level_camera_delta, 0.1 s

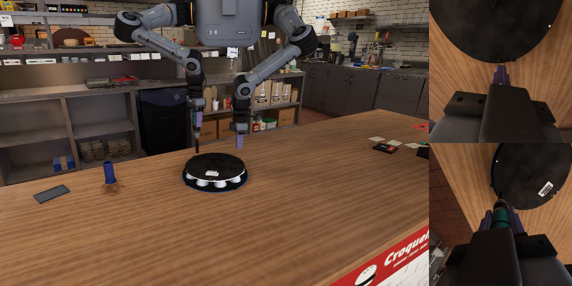R -85 374 1147, 0 100 -1, 53 0 -85, 36. L 114 473 1105, 0 100 0, -10 0 99, 0. Base. Camera 597, 0 38 92, 100 0 0

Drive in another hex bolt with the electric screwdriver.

R499499499500500500465 L500500500 B500500500
